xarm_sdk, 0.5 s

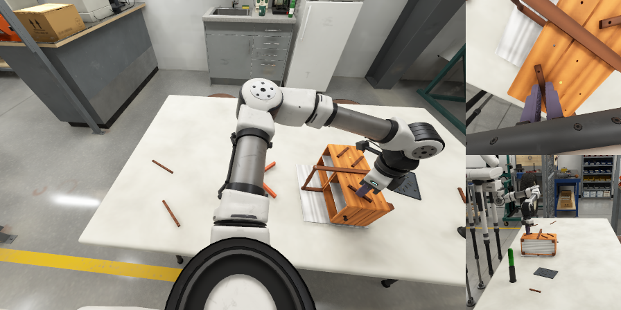R 564 -374 171, 0 0 -100, 69 -72 0, 9. Base. Head 5 49. Camera 247 7 669, 65 6 -76, 9 -100 0
arm.set_servo_cartesian([563.7, -373.9, 170.9, 179.9, 0.1, 43.9])
arm.set_gripper_position(71)
base.move(0.0, 0.0, 0.0)
head.move(5.4, 49.1)

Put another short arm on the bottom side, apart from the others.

arm.set_servo_cartesian([562.7, -374.0, 164.9, 179.9, 0.1, 43.9])
arm.set_gripper_position(187)
